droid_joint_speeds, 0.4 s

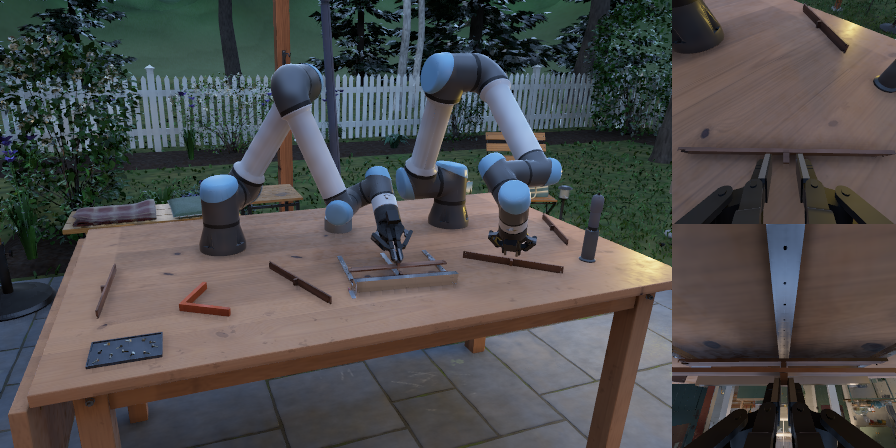R joints 55 33 121 183 133 -129, 418 33 61, 76 -9 -65, 13 99 1, 7. L joints 2 24 106 97 114 148, 495 371 63, -48 44 -76, 67 74 0, 26. Camera 1639 -570 612, -90 31 -32, 32 95 1

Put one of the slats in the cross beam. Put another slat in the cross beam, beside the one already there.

[0.00, 0.03, -0.01, 0.00, 0.01, 0.00, 1.00, 0.00, 0.00, 0.00, 0.00, 0.00, 0.00, 0.70]
